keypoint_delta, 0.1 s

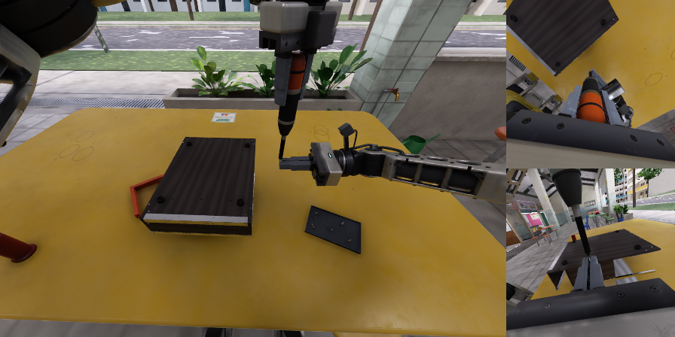R 78 294 310, -100 7 5, 5 0 100, 2. L 67 123 312, 0 100 0, 82 0 58, 34. Base. Head 0 45. Camera 481, 0 71 71, 100 0 0

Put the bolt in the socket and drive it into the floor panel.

R500495500500500505500500496 L500499500492500494508500505 B500500500 E501500
